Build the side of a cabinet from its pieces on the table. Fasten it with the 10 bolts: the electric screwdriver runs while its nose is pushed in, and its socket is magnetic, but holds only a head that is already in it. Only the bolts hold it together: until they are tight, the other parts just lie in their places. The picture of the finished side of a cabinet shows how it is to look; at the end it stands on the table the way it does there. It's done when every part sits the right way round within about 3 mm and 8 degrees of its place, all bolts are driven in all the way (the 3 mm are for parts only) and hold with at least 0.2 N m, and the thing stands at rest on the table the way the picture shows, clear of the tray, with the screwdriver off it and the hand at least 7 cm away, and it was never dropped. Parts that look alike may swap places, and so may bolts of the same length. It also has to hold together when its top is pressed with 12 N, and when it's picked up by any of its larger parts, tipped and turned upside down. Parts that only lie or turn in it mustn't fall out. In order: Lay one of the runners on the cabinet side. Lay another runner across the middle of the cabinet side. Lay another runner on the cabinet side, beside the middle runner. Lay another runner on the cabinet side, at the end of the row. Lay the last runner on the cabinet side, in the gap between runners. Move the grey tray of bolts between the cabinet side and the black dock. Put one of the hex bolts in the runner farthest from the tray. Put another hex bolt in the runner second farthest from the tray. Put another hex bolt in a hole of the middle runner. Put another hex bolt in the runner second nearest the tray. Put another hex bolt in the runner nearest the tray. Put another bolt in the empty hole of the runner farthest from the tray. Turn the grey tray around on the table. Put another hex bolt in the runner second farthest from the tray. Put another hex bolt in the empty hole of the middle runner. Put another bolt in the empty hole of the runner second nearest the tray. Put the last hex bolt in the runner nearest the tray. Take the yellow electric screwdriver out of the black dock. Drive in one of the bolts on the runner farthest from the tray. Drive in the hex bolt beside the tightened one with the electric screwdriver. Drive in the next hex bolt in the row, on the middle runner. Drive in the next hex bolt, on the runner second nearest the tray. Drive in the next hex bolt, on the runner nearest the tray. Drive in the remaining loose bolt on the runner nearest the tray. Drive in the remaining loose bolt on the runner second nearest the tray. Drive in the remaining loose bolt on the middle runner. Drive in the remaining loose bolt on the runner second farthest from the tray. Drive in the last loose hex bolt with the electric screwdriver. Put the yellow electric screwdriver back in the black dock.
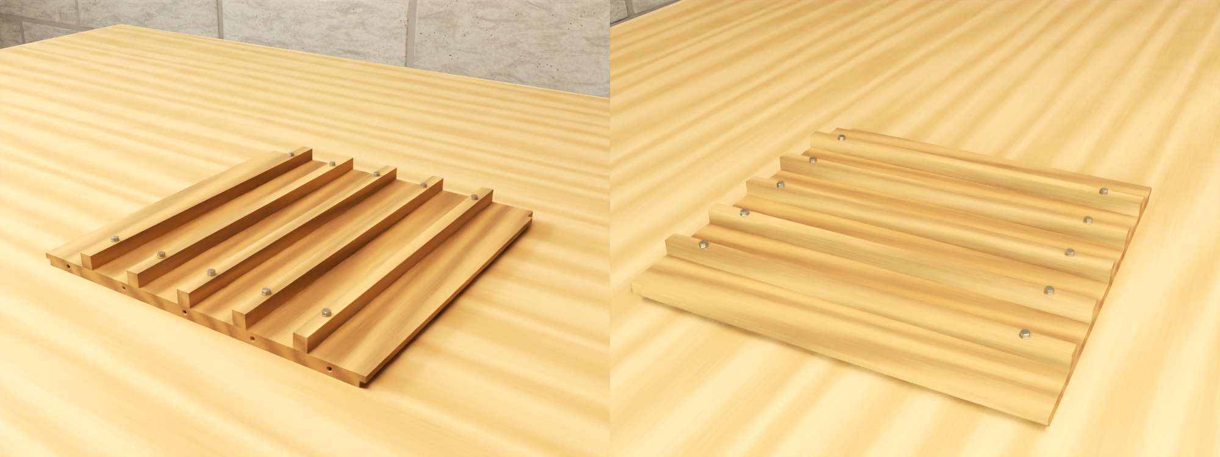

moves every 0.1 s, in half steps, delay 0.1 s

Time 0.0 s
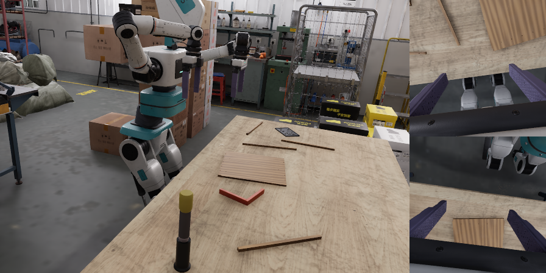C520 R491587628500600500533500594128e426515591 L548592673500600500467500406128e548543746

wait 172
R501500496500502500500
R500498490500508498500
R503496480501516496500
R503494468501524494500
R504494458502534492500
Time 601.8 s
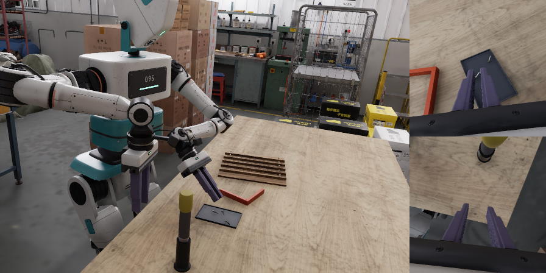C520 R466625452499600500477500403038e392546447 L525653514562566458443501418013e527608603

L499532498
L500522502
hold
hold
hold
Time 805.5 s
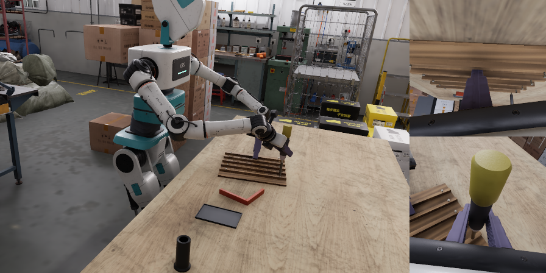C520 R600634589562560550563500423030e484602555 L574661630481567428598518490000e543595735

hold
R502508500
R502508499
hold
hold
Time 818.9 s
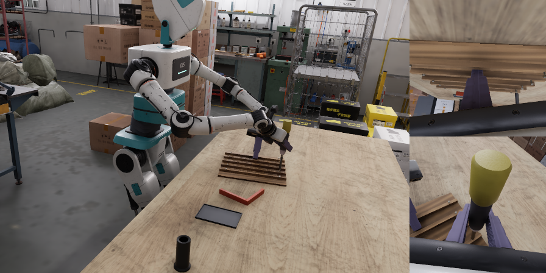C520 R603633602562561550563500423030e487598556 L574661630481567428598518490000e543595735

hold
R502500499
hold
hold
hold
hold
hold
hold
hold
hold
hold
hold
hold
hold
hold
hold
R500500498
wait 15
R502504500
R502506500
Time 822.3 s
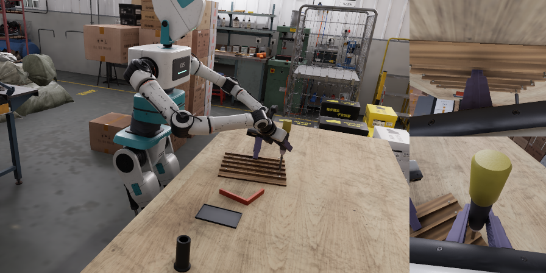C520 R603633602562561550563500423030e487598556 L574661630481567428598518490000e543595735

R500506498
R500504498
R502506499
hold
R502508499
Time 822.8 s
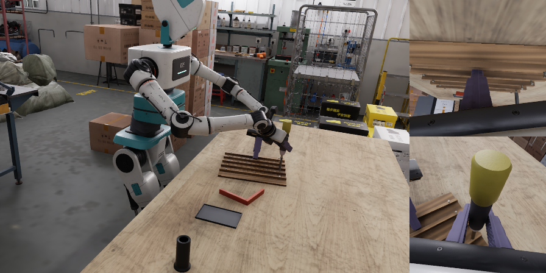C520 R602633602562560550563500423030e487598556 L574661630481567428598518490000e543595735

R502510499
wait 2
R502510499
R500512498
hold
R502512499
R502512499
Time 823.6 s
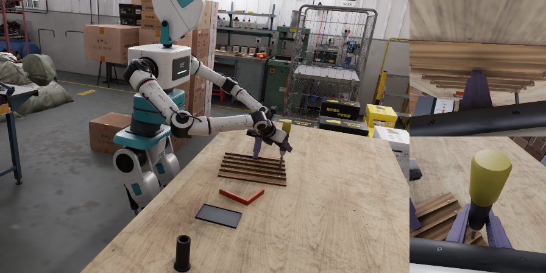C520 R602634602562560550563500423030e487599556 L574661630481567428598517490000e543595735

R502512500
hold
R500512500
hold
hold
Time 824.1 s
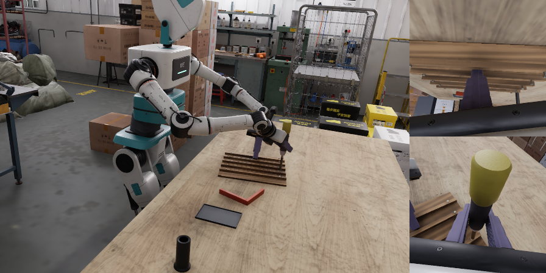C520 R603634601562560550563499423030e487599556 L574661630481567428598518490000e543595735

hold
R501512502
R501514502
R502516500
R502514500
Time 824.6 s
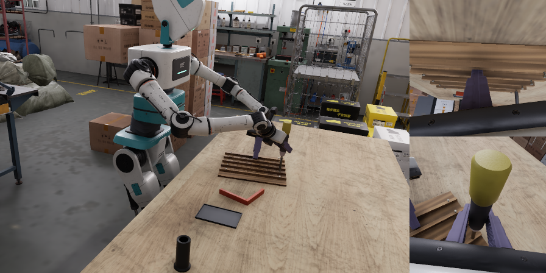C520 R603635602562560550563500423030e487599556 L574661630481567428598517490000e543595735

hold
hold
hold
hold
hold
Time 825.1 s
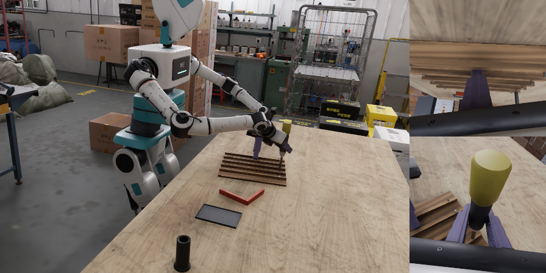C520 R602635601562561550563500423030e487599556 L574661630481567428598517490000e543595735

R502514500
hold
R501516502
hold
R501516502
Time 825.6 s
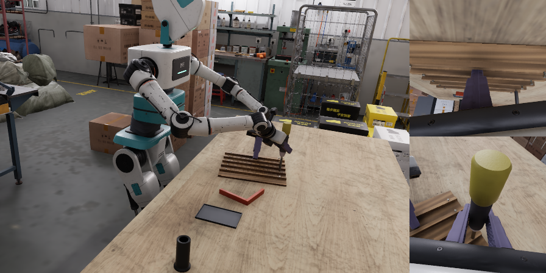C520 R602635601562561550563500423030e487599556 L574661630481567428598517490000e543595735

R502516500
R502516500
hold
hold
hold
